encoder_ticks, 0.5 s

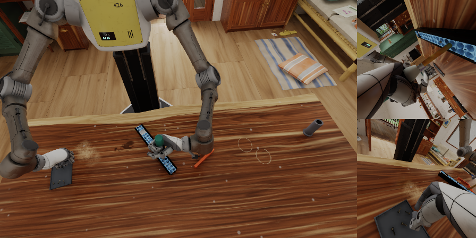R joints 39 43 -38 80 88 -99 -94, 573 -314 35, -2 -11 -99, -62 78 -7, 0, tips 18 40 122, 19 62 124, 7 47 80, -11 43 71. L joints 29 31 -16 82 120 -76 -167, 650 96 169, 55 -83 -5, 83 55 4, 0, tips 22 -63 116, 22 -40 74, 6 -39 73, -10 -36 67. Torso joints 765. Base. Camera 954 203 869, -56 4 -83, 11 99 -2
2490,2537,1619,2956,3054,916,974,0,18,40,122,19,62,124,7,47,80,-11,43,71,2383,2396,1865,2977,3419,1180,147,0,22,-63,116,22,-40,74,6,-39,73,-10,-36,67,765,0,0,2048

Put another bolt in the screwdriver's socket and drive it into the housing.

2489,2538,1619,2959,3054,917,975,0,18,40,122,19,61,124,6,47,80,-11,44,70,2341,2424,1828,3120,3330,1257,118,0,24,-71,111,21,-47,60,5,-50,63,-11,-44,58,764,0,0,2048
